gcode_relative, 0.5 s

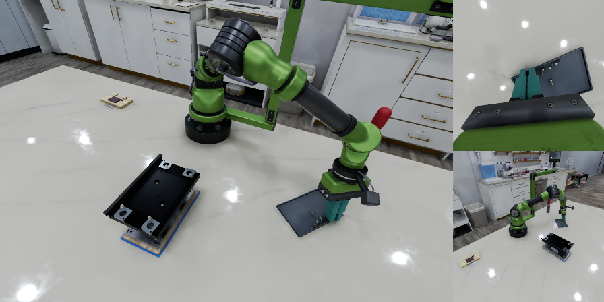R 202 452 19, 18 11 -98, 55 -83 0, 6. Camera 607 294 500, -70 -25 -67, -38 92 6

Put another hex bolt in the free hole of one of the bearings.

G91 G1 X9.7 Y-13.2 Z33.5 A-2.1 B-3.2 C-3.5 S0.0
